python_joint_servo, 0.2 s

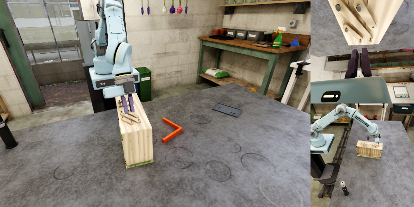R joints -6 53 -15 72 11 39 -31, 772 -20 226, 41 0 -91, -7 100 -3, 10. Torso joints 579. Base. Camera 1272 -139 521, -81 35 -48, 41 91 -2
arm.servo_j([-0.103, 0.924, -0.258, 1.250, 0.200, 0.685, -0.539])
arm.gripper.move(0.010)
torso.move(0.579)
base.move(0.000, 0.000, 0.000)

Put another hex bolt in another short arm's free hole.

arm.servo_j([-0.105, 0.917, -0.264, 1.238, 0.189, 0.709, -0.539])
